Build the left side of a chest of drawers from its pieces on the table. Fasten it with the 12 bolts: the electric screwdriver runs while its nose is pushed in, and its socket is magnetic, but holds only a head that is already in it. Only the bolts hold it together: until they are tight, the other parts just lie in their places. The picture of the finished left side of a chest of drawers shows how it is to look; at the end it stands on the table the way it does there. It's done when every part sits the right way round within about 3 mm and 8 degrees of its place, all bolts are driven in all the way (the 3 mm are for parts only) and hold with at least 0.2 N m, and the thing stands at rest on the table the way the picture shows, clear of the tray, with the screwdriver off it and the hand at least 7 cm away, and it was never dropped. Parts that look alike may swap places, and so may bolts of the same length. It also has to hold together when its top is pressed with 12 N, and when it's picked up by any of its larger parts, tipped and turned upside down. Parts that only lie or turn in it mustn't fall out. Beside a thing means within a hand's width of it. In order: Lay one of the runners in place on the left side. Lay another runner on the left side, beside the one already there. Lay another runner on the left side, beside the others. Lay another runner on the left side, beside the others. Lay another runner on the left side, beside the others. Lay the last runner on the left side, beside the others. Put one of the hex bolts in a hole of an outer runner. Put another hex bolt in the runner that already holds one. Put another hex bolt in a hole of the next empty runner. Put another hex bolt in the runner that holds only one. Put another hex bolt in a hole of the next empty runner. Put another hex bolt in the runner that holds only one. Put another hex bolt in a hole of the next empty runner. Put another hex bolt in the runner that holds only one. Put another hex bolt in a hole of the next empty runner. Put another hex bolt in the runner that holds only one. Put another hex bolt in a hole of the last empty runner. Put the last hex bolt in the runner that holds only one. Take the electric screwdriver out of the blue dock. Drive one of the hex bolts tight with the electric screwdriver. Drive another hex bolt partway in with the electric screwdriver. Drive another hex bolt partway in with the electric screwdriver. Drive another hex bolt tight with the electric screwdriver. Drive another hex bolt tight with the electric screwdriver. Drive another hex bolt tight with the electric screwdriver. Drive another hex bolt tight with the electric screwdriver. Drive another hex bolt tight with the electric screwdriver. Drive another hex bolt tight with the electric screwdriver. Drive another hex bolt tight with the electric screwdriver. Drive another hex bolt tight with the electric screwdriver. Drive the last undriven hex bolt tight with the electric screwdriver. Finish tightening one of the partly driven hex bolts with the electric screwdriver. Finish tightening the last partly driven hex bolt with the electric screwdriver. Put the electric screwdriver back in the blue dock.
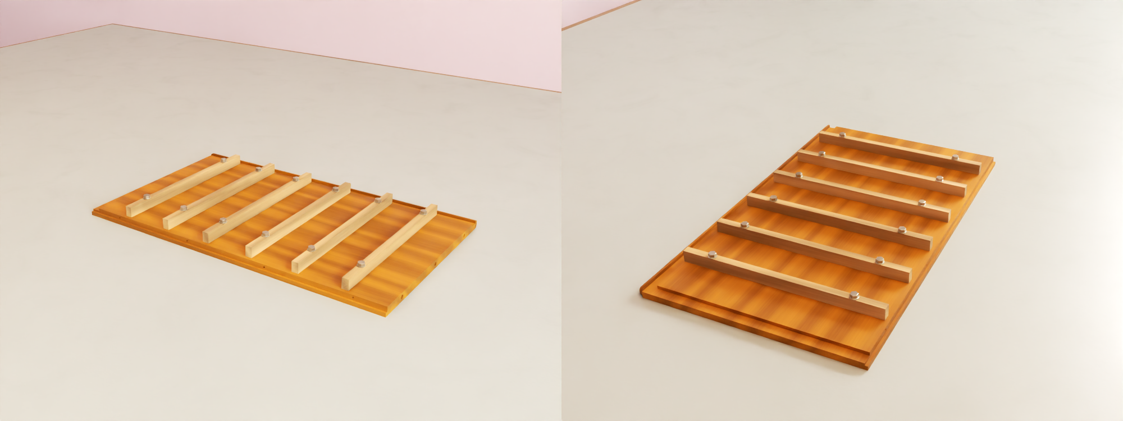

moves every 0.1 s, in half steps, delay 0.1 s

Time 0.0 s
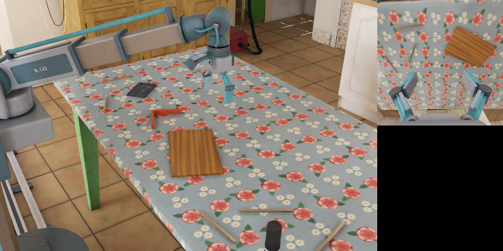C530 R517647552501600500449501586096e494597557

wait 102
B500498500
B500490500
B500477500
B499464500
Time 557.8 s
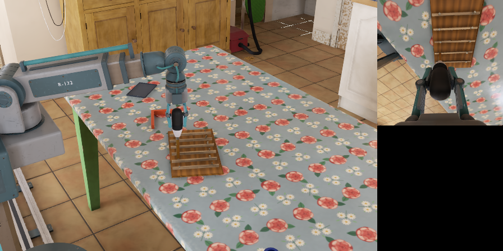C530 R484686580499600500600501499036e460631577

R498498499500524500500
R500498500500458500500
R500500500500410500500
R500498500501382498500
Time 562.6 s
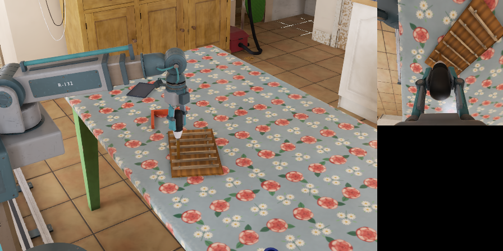C530 R485687580500600500570500572036e460633578

hold
hold
hold
hold
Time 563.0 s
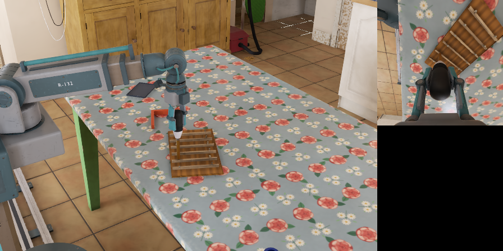C530 R485687580500600500570500572036e460633578

hold
hold
hold
hold
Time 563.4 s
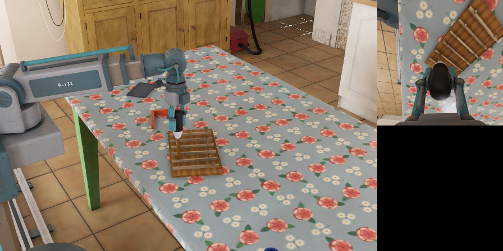C530 R485687580500600500570500572036e460633578

hold
hold
hold
hold
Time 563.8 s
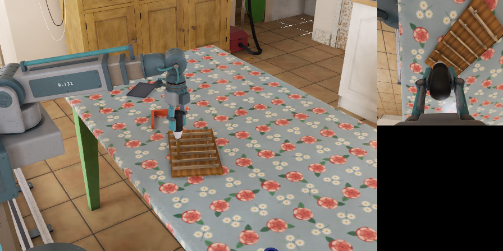C530 R485687580500600500570500572036e460633578

hold
hold
hold
hold
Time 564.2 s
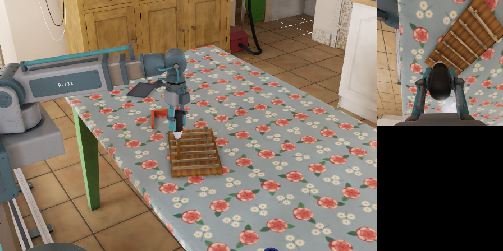C530 R485687580500600500570500572036e460633578

hold
hold
hold
hold
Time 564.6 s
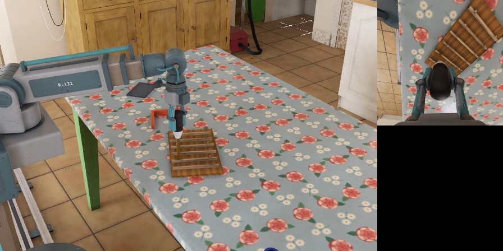C530 R485687580500600500570500572036e460633578

hold
hold
hold
hold
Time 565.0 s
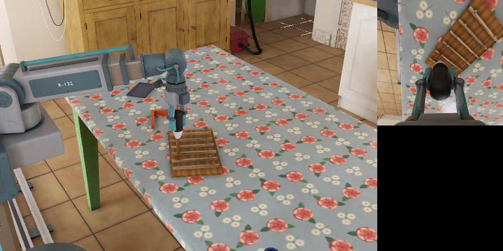C530 R485687580500600500570500572036e460633578

hold
hold
hold
hold
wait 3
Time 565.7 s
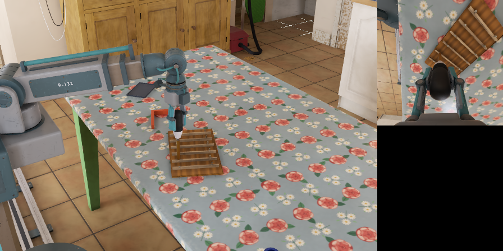C530 R485687580500600500570500572036e460633578

R502504501
R502502504497500500500
R503500510493500503500
R504500515488500504500
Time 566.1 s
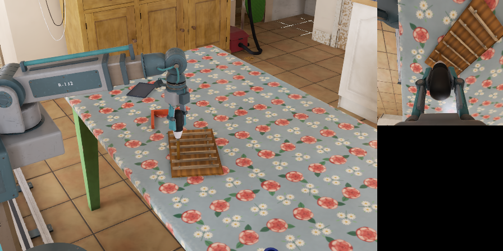C530 R485687580500600499570501572036e460633578

R506502523482500505500
R506504529477500506500
R509506536471500506500
R510508541467500509500
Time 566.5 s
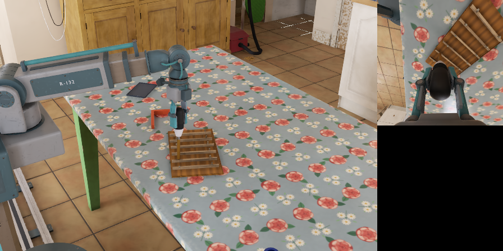C530 R486687584497599488570510571036e463633585

R510510541467500509500
R511510540467500509500
R509512536470500508500
R507510532473500508500
